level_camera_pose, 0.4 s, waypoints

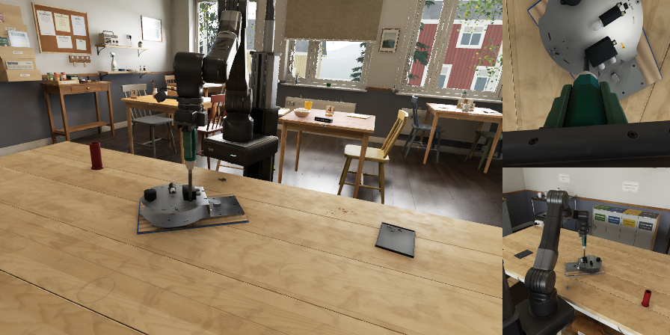R -158 255 817, -1 100 1, 15 -1 99, 31. Base. Camera 1227, 2 34 94, 100 -5 0
R460564454499600501515499599031 B500500500

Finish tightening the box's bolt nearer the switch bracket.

R460565455499600501515499599021
